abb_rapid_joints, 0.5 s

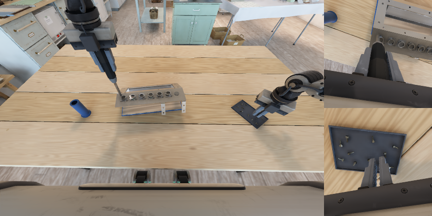R joints 71 79 -93 95 -98 67 -124, 392 -459 38, 4 -3 -100, -62 -78 0, 7. L joints 113 43 -104 101 -73 89 63, 440 184 259, 0 0 -100, 13 -99 0, 28. Torso joints 384. Base. Head 0 55. Camera 112 0 486, 57 0 -82, 0 -100 0
T_ROB_R: MoveAbsJ [70.6,79.1,-92.6,94.8,-98.4,67.0,-123.8], vmax, fine, tool0;
T_ROB_R: g_MoveTo 7.4;
T_ROB_L: MoveAbsJ [113.5,43.3,-103.9,101.4,-73.1,89.3,63.2], vmax, fine, tool0;
T_ROB_L: g_MoveTo 28.1;
Set_torso [384.4];
Set_base [0.0,0.0,0.0];
Set_head [0.0,55.0];

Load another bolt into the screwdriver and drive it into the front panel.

T_ROB_R: g_MoveTo 8.7;
T_ROB_L: MoveAbsJ [113.4,43.5,-103.9,101.8,-73.3,89.1,63.4], vmax, fine, tool0;
T_ROB_L: g_MoveTo 0.3;
